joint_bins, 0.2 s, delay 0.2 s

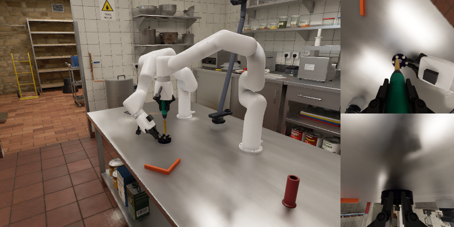R joints 2 32 17 115 38 57 43, 455 -66 35, -42 54 -73, -79 -61 0, 16. L joints 22 5 20 112 -1 63 82, 428 4 225, 0 0 -100, 64 -77 0, 33. Camera 1022 1076 584, -48 -82 -31, -86 51 -2

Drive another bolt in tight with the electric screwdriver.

128 128 128 128 128 128 128 0 127 129 128 130 128 125 121 0
